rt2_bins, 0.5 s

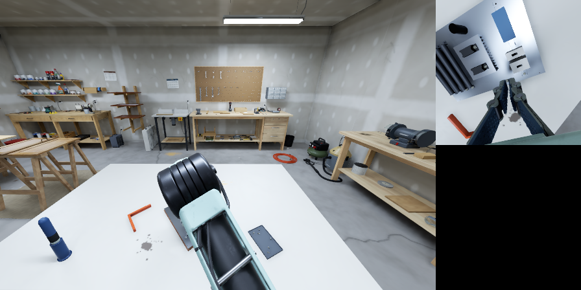R 547 304 96, 8 14 -99, -85 -50 -14, 6. Base. Camera 13 135 721, 93 0 -37, 0 -100 0

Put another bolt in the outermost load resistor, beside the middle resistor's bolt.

0 136 181 114 95 140 154 255 128 128 128
